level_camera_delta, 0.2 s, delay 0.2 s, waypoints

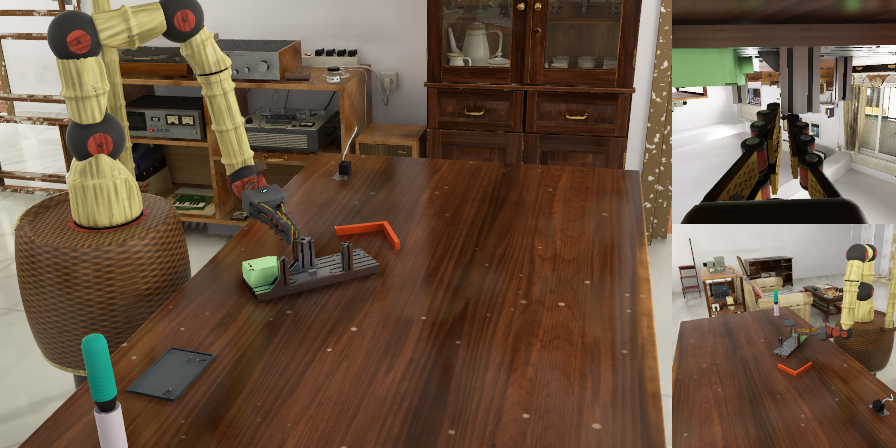R -129 707 1631, 46 15 -88, 88 2 47, 6. Base. Camera 809, -2 39 92, 100 4 0

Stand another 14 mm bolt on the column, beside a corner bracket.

R500503500500500500499 B500500500
